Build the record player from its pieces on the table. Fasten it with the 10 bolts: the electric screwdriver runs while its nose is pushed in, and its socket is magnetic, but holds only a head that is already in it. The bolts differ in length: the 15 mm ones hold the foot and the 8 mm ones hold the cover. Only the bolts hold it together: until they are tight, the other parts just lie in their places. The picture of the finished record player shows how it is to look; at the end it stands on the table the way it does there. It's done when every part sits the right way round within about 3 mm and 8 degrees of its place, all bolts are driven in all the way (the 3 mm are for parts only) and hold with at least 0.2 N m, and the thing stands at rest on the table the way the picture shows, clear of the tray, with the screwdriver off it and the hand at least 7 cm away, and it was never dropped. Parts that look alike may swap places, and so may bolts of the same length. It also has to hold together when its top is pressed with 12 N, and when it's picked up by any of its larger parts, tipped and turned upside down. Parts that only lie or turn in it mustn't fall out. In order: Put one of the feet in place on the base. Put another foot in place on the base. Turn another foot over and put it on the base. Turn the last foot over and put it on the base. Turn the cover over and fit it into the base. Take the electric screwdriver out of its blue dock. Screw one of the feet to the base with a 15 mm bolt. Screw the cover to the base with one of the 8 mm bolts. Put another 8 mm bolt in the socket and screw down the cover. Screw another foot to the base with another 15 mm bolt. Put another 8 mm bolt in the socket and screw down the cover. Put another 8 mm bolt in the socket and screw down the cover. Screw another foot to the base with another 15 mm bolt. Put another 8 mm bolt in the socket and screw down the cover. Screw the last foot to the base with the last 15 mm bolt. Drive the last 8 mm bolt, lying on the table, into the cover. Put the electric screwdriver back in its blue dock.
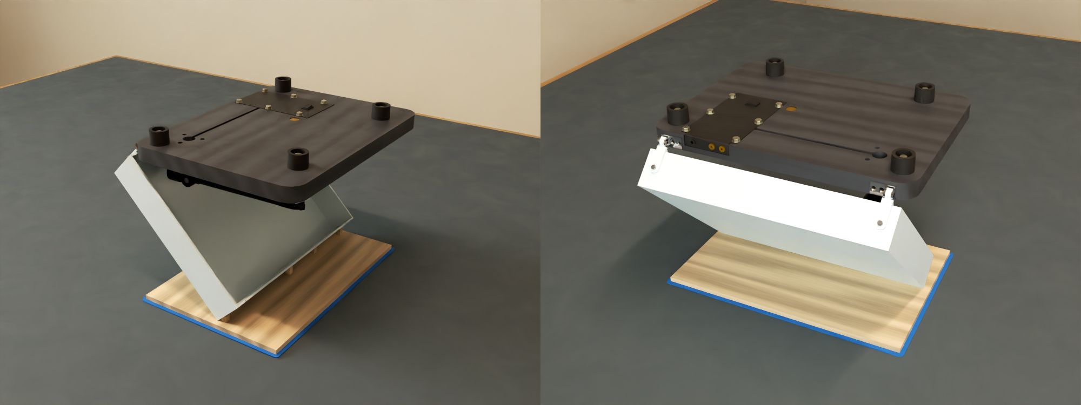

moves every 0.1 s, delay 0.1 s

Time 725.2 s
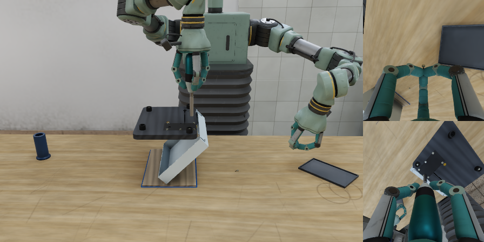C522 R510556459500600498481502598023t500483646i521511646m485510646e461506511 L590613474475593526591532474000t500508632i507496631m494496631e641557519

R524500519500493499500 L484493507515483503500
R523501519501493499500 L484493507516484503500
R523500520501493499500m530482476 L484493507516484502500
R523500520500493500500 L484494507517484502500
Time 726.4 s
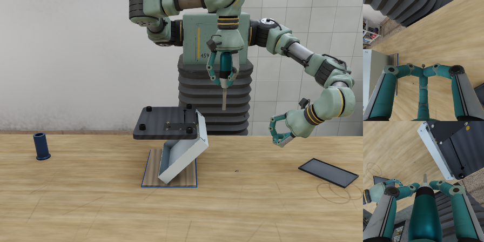C522 R536558478501600499457502590023t500483646i521510646m486510646e472507509 L573606481447563556584528547000t500508632i507496631m494496631e629563514

R522501518500493500500 L483494507520489498500
R521502517500493500500 L483494507521489498500
R520502517500494499500 L483494507521490498500
R518503516500494499500 L483494508521491497500
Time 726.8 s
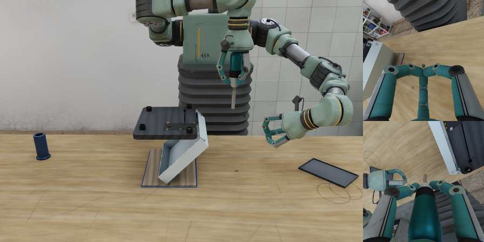C522 R543559483501600499450502587023t500483646i521510646m486510646e477507508 L568605482441551562578514561000t500508632i507496631m494496631e624566513

R515503514500495499500 L483493508521492497500
R511503511500496500500 L483493509521492496500
R509504509500497500500 L483493508521493496500
R508505508500497500500 L483494509521494496500
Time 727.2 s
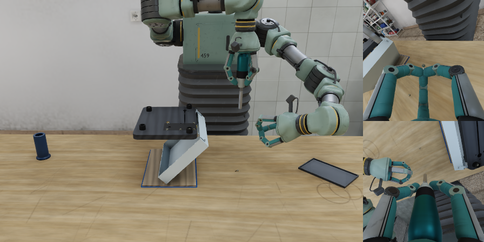C522 R549561487502600499446502584023t500483646i521510646m486510646e480508508 L562602484436537568571495570000t500508632i507496631m494496631e619569512

R507506507 L483494509522495496500
R505507506 L483494509522495496500
R504508505500499500500m530483475 L483493509522496496500
R503508505 L483494509521496496500
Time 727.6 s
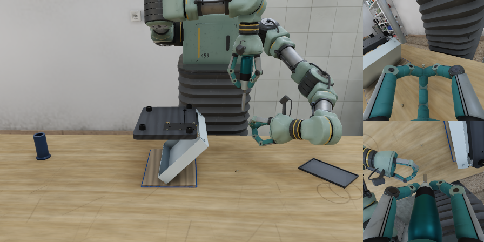C522 R551564489502600499444502583023t500483646i521510646m486510646e482510507 L557600487433522571566473570000t500508632i507496631m494496631e613572511

R502508503 L484494509520497496500
R500507503 L487495508516498497500
R499507502500499500500
R499506502 L496497505504500500500
